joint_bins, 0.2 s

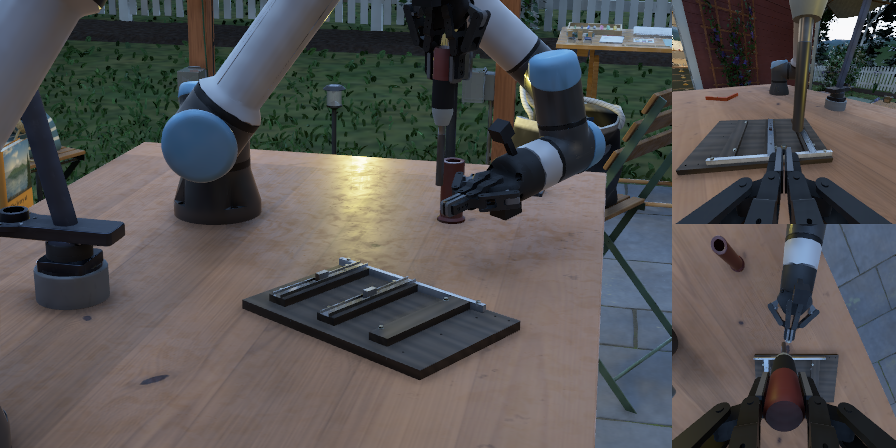R joints 46 36 48 85 90 -14, 475 210 1072, 1 2 -100, 87 -50 0, 31. L joints -12 37 95 54 50 9, 499 221 868, -60 -79 -16, -80 60 3, 2. Camera 687 -1263 1324, -23 92 -31, 97 24 0

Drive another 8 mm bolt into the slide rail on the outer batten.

128 132 124 129 128 128 30 127 144 118 107 134 106 0
